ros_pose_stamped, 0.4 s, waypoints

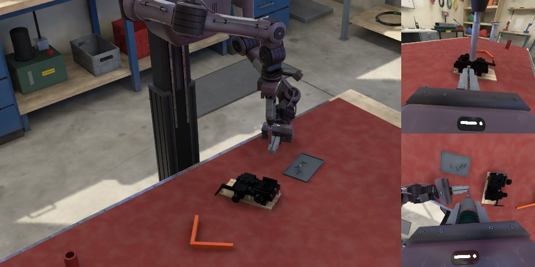R 437 45 264, 0 0 -100, 58 -82 0, 34. L 436 54 95, 57 -81 -14, -82 -57 0, 3. Base. Camera 1619 -1061 1263, -68 47 -56, 59 80 -5
right_pose: {position: {x: 0.4372, y: 0.0451, z: 0.2645}, orientation: {x: 0.953, y: 0.302, z: 0.001, w: 0.001}}
right_gripper: {position: 0.0338}
left_pose: {position: {x: 0.4356, y: 0.0541, z: 0.0949}, orientation: {x: 0.670, y: -0.349, z: 0.582, w: 0.303}}
left_gripper: {position: 0.0027}
base: {forward: 0.0000, left: 0.0000, turn_left: 0.000}

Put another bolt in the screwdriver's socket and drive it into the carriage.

right_pose: {position: {x: 0.4360, y: 0.0447, z: 0.2640}, orientation: {x: 0.953, y: 0.303, z: 0.004, w: 0.002}}
right_gripper: {position: 0.0000}
left_pose: {position: {x: 0.4360, y: 0.0513, z: 0.0929}, orientation: {x: 0.671, y: -0.351, z: 0.580, w: 0.301}}
left_gripper: {position: 0.0000}
base: {forward: 0.0000, left: 0.0002, turn_left: 0.001}
